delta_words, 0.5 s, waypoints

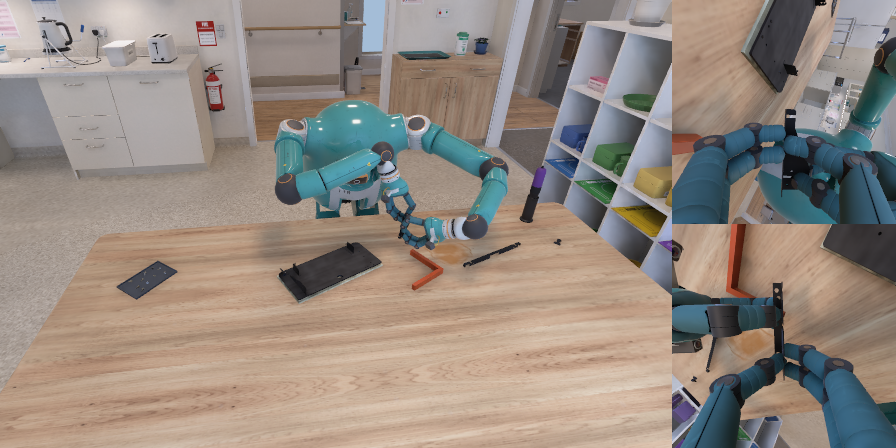R 226 700 1109, 37 93 -6, -83 36 43, 0, tips 0 -6 144, 12 5 146, -12 5 145. L 217 732 1064, -80 39 46, -42 -91 6, 0, tips 0 8 130, 12 -6 131, -12 -6 130. Base. Camera 1586, 0 55 84, 100 0 0

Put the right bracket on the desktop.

R right 0 tipaway 0 open 1t500526482i500477487m500479489 L right 0 open 17t500510499i500491499m500490500
